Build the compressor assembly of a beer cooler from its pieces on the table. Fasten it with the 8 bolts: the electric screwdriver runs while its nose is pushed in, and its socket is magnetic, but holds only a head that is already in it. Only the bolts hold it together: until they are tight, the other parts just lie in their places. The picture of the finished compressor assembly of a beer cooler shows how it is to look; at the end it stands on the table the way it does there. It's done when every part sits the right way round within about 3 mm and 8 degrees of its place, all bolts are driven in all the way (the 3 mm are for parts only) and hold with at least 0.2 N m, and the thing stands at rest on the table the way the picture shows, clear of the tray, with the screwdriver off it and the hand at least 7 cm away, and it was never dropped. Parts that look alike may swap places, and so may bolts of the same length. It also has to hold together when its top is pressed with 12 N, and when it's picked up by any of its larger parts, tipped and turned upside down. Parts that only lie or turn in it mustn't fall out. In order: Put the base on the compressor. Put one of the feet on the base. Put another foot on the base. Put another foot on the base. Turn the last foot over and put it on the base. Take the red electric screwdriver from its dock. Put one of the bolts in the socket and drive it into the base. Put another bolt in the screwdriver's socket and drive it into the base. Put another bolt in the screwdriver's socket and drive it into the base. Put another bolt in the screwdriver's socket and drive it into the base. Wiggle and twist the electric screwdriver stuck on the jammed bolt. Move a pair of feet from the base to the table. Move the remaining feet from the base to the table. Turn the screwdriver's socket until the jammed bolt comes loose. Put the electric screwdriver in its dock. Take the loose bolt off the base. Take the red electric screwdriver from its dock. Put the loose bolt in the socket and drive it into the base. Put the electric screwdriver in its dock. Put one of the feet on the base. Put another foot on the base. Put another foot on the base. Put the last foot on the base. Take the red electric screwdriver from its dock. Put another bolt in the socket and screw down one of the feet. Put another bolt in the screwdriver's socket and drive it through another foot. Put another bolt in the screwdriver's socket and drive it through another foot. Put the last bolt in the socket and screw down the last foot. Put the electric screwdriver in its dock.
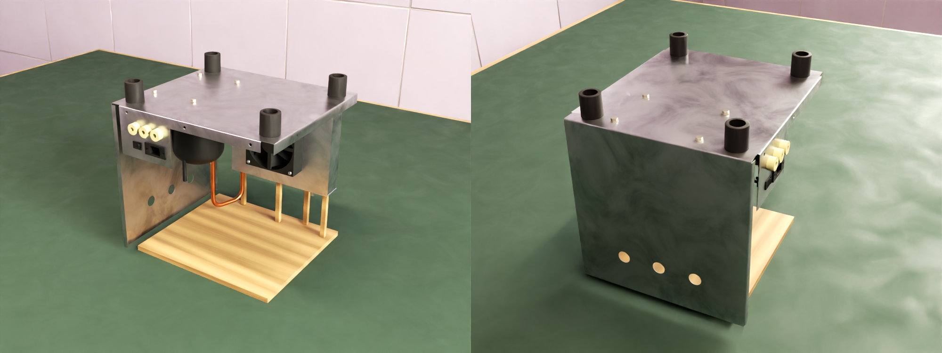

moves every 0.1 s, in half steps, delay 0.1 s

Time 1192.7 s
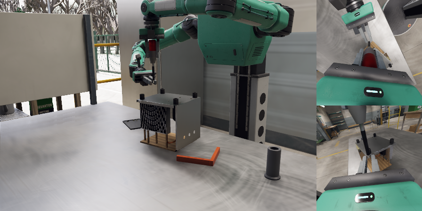C514 R494556583544518412410500456013e474524721 L494527582501600500600499492034e558474515

R493494519 L510484472
R492494521 L515486454
R493494517 L522490435
R500494506500498500500 L526494418
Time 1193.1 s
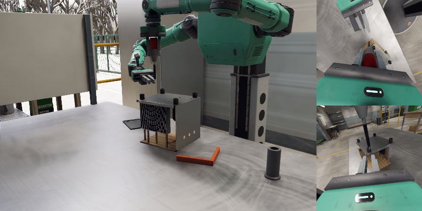C514 R492555587544518412410500456013e476521725 L497525573500600500600500492034e564474508

R505496493500496500500 L532498407
R508496479500492500500 L535500401
R512492462501488501500 L535504399
R514490444500484503500 L534506403
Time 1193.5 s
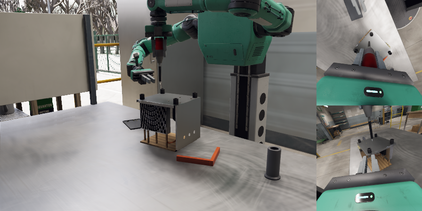C514 R493555583549518415413500451013e473523720 L503525552500600500600500492034e578475496

R518490427500478503500 L535506404
R521490419501476501540 L535504407
R522488413503474503540e465522386 L534504406
R520486412503472503538 L532504407
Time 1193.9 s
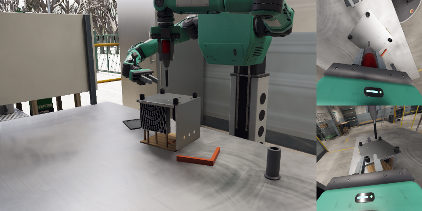C514 R496553565563520425423499436048e466530699 L510527531500600500600500492034e592478487

R518486409501472501500 L530506411
R519488410501474501500 L525510424
R522488411503472503500 L520514442
R523488409503472503500e495496362 L513514461
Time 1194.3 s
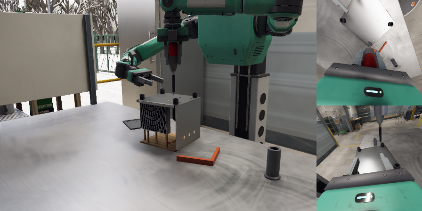C514 R500551546577521440439499421064e463533672 L515530514500600500600500492034e602480482

R522488411501474501500 L508514479
R520488415500474503500 L505510493
R519488416500474503500 L501506501
R518488425501476501500
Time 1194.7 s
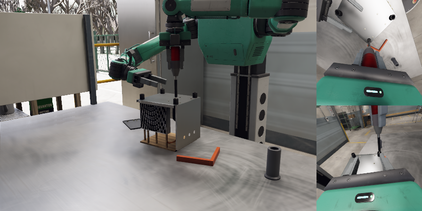C514 R504548526588523457456499410064e465531643 L516533511500600500600500492034e604482481

R516488437501480501500
R511490452500486503500 L503496503
R507492472500492503500
R504494486501496501500
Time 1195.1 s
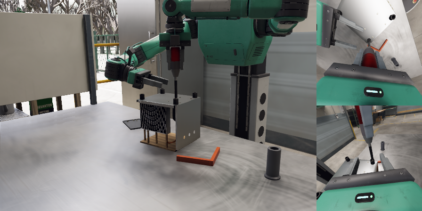C514 R506547515592524468467500405064e471527625 L516533511500600500600500492034e604482481

R502496496500498500500
hold
hold
hold
hold
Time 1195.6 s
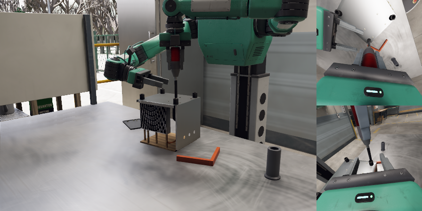C514 R506547514592524469468500405064e472527623 L516533511500600500600500492034e604482481

hold
hold
hold
hold
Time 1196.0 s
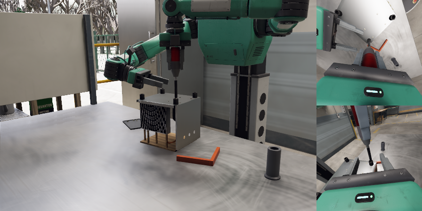C514 R506547514592524469468500405064e472527623 L516533511500600500600500492034e604482481

hold
hold
hold
hold
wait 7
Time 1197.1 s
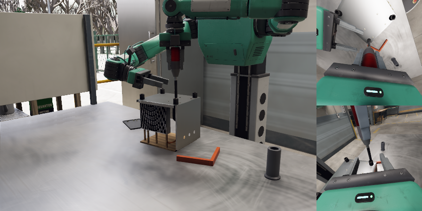C514 R506547514592524469468500405064e472527623 L516533511500600500600500492034e604482481

hold
hold
hold
hold
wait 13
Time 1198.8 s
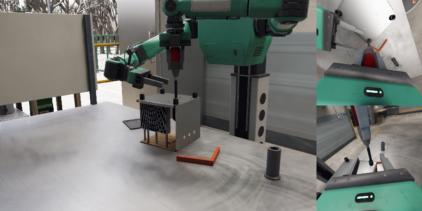C514 R506547514592524469468500405064e472527623 L516533511500600500600500492034e604482481

hold
hold
hold
hold
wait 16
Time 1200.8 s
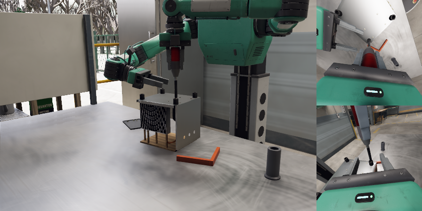C514 R506547514592524469468500405064e472527623 L516533511500600500600500492034e604482481

hold
hold
hold
hold
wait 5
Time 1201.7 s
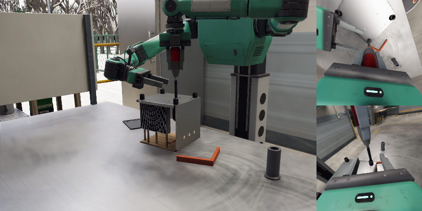C514 R506547514592524469468500405064e472527623 L516533511500600500600500492034e604482481

hold
hold
hold
hold
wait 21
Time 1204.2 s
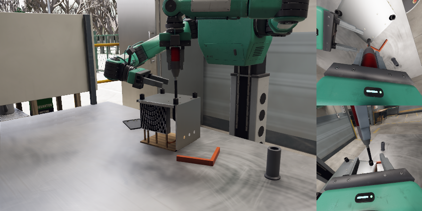C514 R506547514592524469468500405064e472527623 L516533511500600500600500492034e604482481

hold
hold
hold
hold
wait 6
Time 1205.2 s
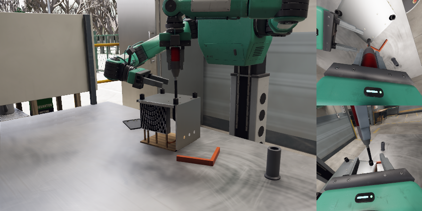C514 R506547514592524469468500405064e472527623 L516533511500600500600500492034e604482481

hold
hold
hold
hold
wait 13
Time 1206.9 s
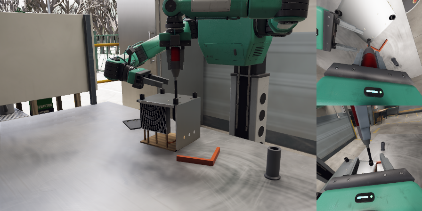C514 R506547514592524469468500405064e472527623 L516533511500600500600500492034e604482481

hold
hold
hold
hold
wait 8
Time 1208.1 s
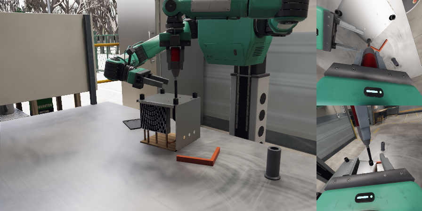C514 R506547514592524469468500405064e472527623 L516533511500600500600500492034e604482481

hold
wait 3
L500498503
L500500503
L501502504
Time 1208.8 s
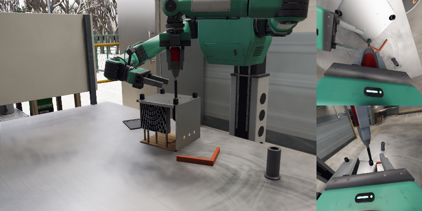C514 R506547514592524469468500405064e472527623 L516534511500600500600500492034e604482481

L501502504
hold
hold
hold
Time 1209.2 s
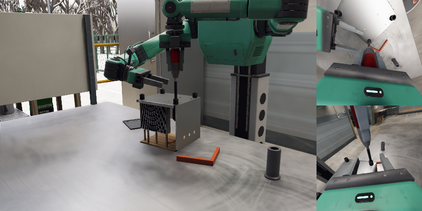C514 R506547514592524469468500405064e472527623 L516535511500600500600500492034e604483481

hold
hold
hold
hold
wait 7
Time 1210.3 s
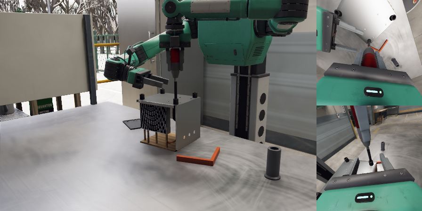C514 R506547514592524469468500405064e472527623 L516535511500600500600500492034e604483481

hold
hold
hold
hold
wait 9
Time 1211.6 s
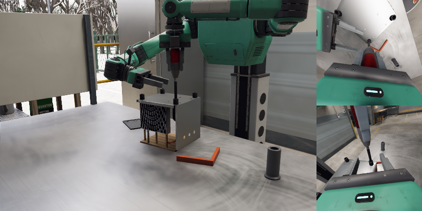C514 R506547514592524469468500405064e472527623 L516535511500600500600500492034e604483481

hold
hold
hold
hold
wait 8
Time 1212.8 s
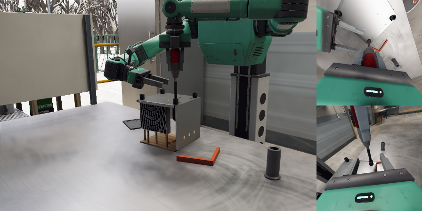C514 R506547514592524469468500405064e472527623 L516535511500600500600500492034e604483481

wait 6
L501494504
hold
hold
hold
hold
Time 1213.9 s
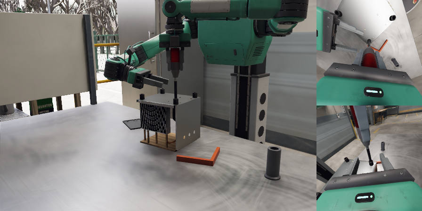C514 R506547514592524469468500405064e472527623 L516534512500600500600500492034e604482481

hold
hold
hold
hold
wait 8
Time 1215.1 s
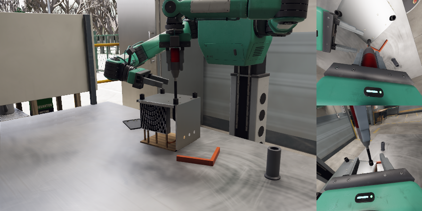C514 R506547514592524469468500405064e472527623 L516534512500600500600500492034e604482481

hold
hold
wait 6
R501500504
R501504504 L501500501
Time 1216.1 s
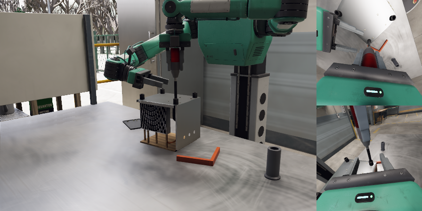C514 R506547514592524469468500405064e472527623 L516534512500600500600500492034e604482481

R503506503 L501504501
hold
R501500501 L503498503
hold
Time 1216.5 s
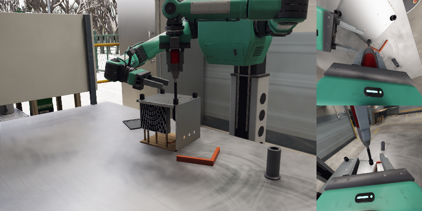C514 R507548514592524469468500405064e472528623 L516535512500600500600500492034e604483481

hold
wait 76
L500498503
L501500501
hold
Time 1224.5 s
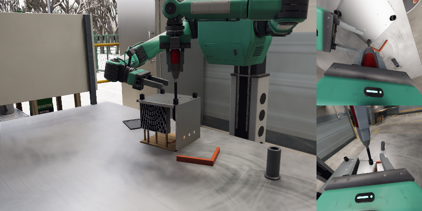C514 R506548514592524469468500405064e472528623 L516536512500600500600500492034e604483481

L504498502
L503498503
hold
hold
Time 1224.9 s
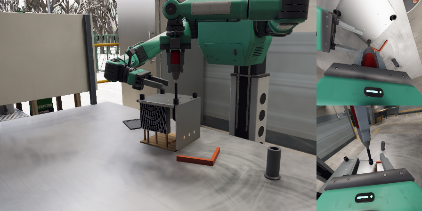C514 R506548514592524469468500405064e472528623 L516536512500600500600500492034e604483481

hold
L501496501
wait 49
R501502504 L503502503
R501506504 L503504503
L500502503
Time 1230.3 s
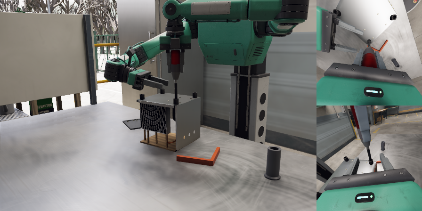C514 R506548514592524469468500405064e472528623 L516537511500600500600500492034e604484481

hold
R501498501
hold
hold
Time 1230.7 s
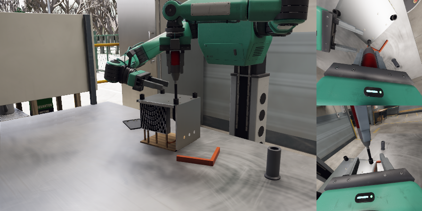C514 R506549514592524469468500405064e472528623 L516537512500600500600500492034e604484481

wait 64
L503498503
hold
hold
hold
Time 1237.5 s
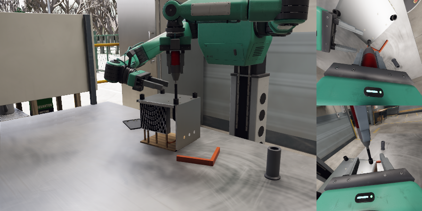C514 R506549514592524469468500405064e472528623 L516537512500600500600500492034e604484481

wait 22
R503500503 L501500501
R503506503 L501506501
R501510501e505512493 L501512501
R501508501 L501512501
hold
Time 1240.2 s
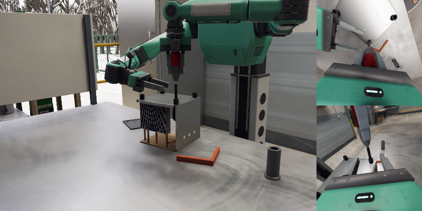C514 R507551514592524469468500405064e473530623 L516538512500600500600500492034e604485481

hold
hold
hold
hold
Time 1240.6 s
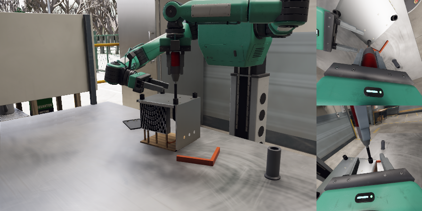C514 R507551514592524469468500405064e473530623 L516538512500600501600500492034e604485481

hold
L503508500
hold
hold
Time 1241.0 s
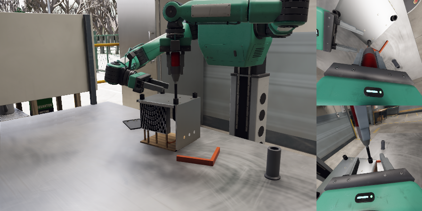C514 R507551514592524469468500405064e473530623 L516538512500600501600500492034e604485481

hold
hold
hold
hold
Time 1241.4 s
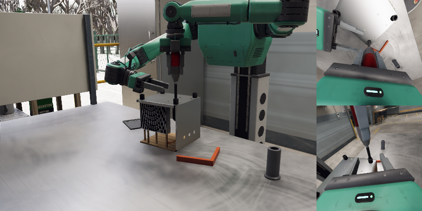C514 R507551514592524469468500405064e473530623 L516538512500600501600500492034e604485481

hold
hold
hold
hold
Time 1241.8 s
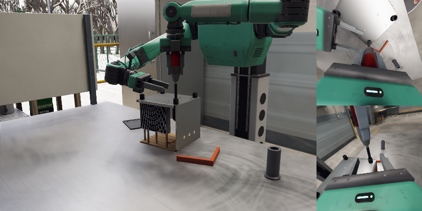C514 R507551514592524469468500405064e473530623 L516538512500600501600500492034e604485481

hold
hold
hold
hold
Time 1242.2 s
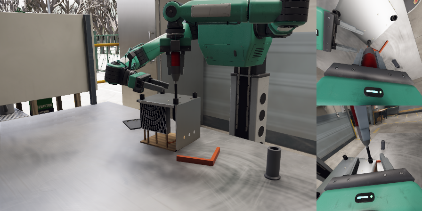C514 R507551514592524469468500405064e473530623 L516538512500600501600500492034e604485481

hold
hold
hold
hold
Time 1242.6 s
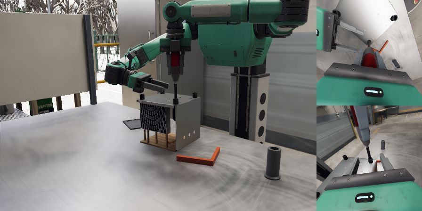C514 R507551514592524469468500405064e473530623 L516538512500600501600500492034e604485481

hold
hold
hold
hold
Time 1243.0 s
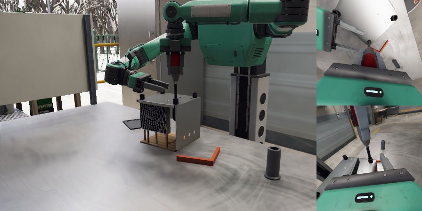C514 R507551514592524469468500405064e473530623 L516538512500600501600500492034e604485481

hold
hold
hold
hold
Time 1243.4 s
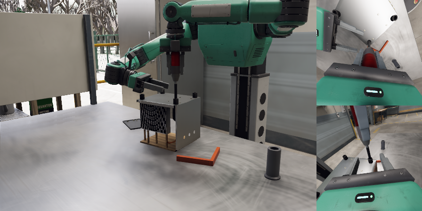C514 R507551514592524469468500405064e473530623 L516538512500600501600500492034e604485481

hold
hold
hold
hold
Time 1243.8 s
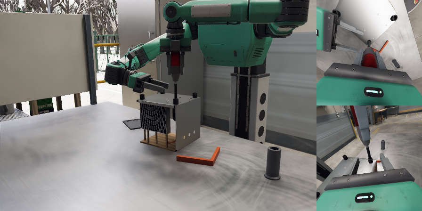C514 R507551514592524469468500405064e473530623 L516538512500600501600500492034e604485481

hold
hold
hold
hold
